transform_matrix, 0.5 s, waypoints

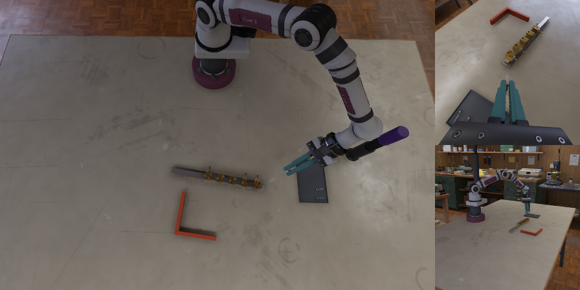R 415 245 70, 29 -57 -76, -91 -41 -4, 6. Camera 559 9 781, -30 1 -95, -1 100 1
matrix: 0.291 -0.910 0.295 0.415 -0.708 -0.412 -0.573 0.245 0.643 -0.042 -0.765 0.070; gripper: 0.006

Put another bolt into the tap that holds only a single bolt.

matrix: 0.093 -0.876 0.473 0.436 -0.204 -0.482 -0.852 0.153 0.975 -0.017 -0.224 0.092; gripper: 0.000
